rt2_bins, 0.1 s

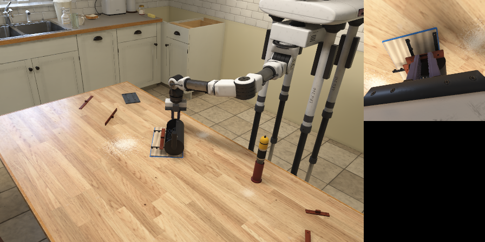R 692 -298 77, 0 0 -100, -74 67 0, 17. Base. Camera 1633 766 891, -59 -64 -50, -75 66 4

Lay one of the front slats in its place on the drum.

0 129 129 125 128 128 128 232 128 128 128
